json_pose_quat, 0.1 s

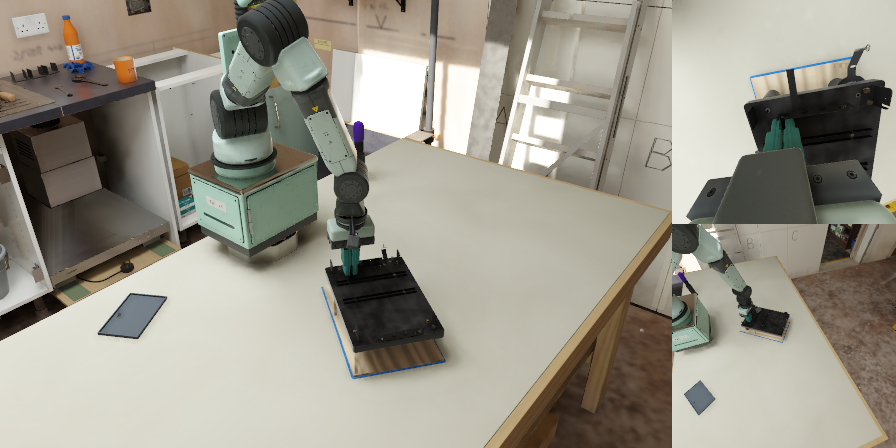R 352 -48 95, -7 3 -100, 59 81 -1, 6. Camera 1074 -875 838, -59 64 -50, 75 66 -3
{"arm": {"position": [0.352, -0.048, 0.095], "rotation": [0.039, -0.309, -0.950, -0.005], "gripper": 0.006}}

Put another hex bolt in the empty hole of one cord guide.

{"arm": {"position": [0.352, -0.047, 0.095], "gripper": 0.000}}
